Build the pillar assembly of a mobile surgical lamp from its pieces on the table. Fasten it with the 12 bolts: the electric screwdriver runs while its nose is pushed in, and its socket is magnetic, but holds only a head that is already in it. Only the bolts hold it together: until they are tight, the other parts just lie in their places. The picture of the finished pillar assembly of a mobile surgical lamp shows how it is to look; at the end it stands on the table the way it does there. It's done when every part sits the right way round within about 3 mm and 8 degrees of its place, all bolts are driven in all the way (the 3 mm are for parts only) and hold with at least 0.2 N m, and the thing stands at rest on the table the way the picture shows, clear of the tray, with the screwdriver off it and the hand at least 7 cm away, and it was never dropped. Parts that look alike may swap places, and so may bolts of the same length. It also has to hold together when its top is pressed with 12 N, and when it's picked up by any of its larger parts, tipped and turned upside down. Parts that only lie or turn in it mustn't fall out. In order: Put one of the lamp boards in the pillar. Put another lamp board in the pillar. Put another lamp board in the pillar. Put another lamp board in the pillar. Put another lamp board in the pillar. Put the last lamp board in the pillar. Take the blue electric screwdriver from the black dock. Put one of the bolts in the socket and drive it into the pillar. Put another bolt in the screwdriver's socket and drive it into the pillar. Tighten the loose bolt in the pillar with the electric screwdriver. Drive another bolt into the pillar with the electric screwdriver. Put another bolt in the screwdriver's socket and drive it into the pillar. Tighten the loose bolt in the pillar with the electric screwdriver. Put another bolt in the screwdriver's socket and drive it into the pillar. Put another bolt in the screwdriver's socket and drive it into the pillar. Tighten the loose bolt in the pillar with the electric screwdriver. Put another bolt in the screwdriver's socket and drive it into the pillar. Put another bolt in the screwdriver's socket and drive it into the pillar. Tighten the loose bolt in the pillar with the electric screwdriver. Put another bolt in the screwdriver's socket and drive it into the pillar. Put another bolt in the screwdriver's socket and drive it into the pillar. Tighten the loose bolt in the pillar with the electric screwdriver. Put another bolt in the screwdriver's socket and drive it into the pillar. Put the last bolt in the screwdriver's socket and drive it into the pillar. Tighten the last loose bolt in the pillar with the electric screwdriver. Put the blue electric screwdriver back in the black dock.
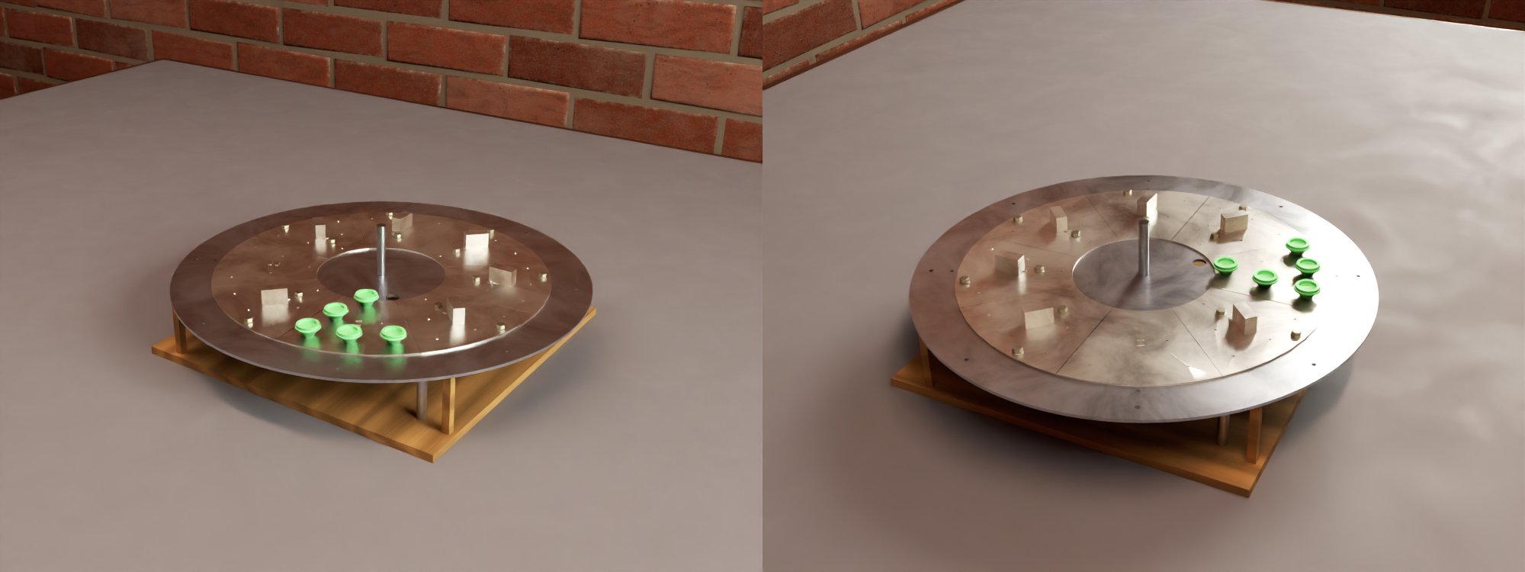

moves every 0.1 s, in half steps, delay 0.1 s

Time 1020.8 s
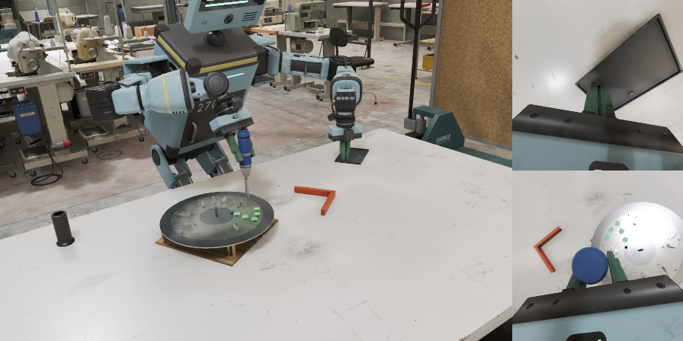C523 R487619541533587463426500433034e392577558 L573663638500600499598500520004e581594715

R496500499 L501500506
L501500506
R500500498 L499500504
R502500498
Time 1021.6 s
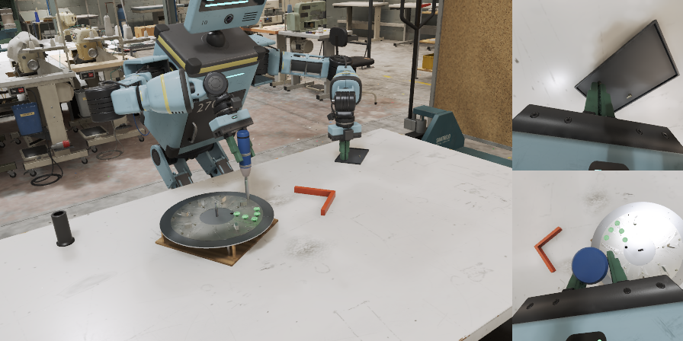C523 R487619541534587463426500433034e392577558 L573663640500600500598500520002e581594716

hold
hold
R498500500
hold
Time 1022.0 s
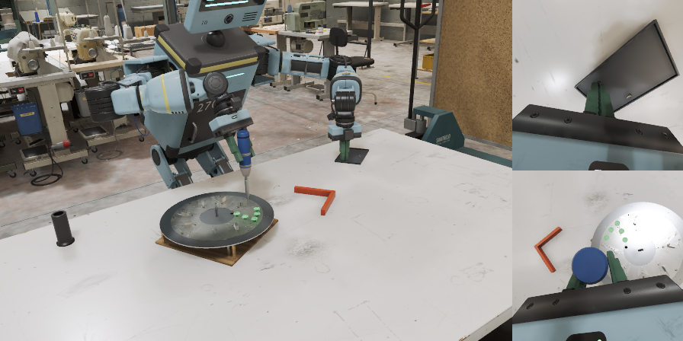C523 R487619541534587463426500433034e392577558 L573663640500600500598500520002e581594716

hold
hold
hold
hold
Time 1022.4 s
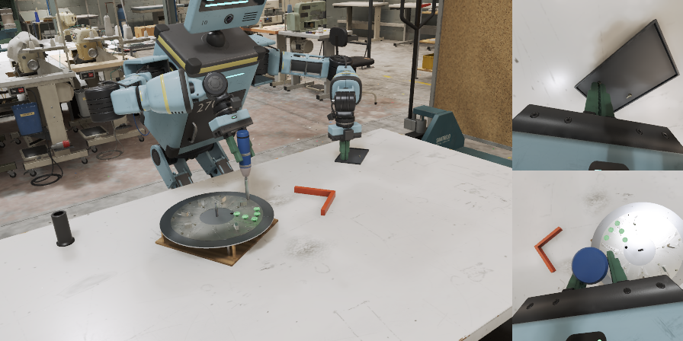C523 R487619541534586463426500433034e391578558 L573663640500600499598500520002e581594716

hold
hold
hold
hold
